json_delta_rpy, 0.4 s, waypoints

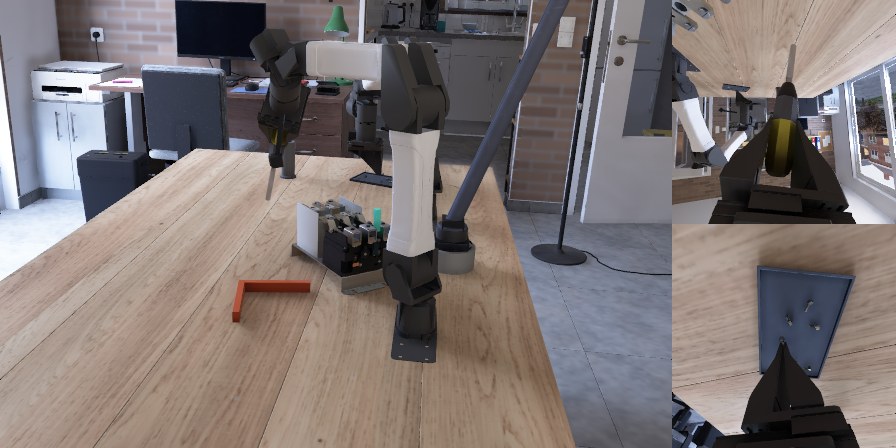R 194 -621 786, 0 -1 -100, 7 100 -1, 1. L 362 -14 997, 19 -80 -57, 98 8 20, 30. Camera 65 1336 1302, 12 -94 -33, -99 -14 3

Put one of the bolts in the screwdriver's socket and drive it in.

{"right": {"position": {"x": 20.4, "y": 5.9, "z": 16.9}, "rotation": {"roll": -1.0, "pitch": -3.6, "yaw": -0.3}, "grip": 0.00}, "left": {"position": {"x": -10.0, "y": 9.4, "z": 22.7}, "rotation": {"roll": 2.0, "pitch": 3.9, "yaw": 9.5}, "grip": 0.27}}
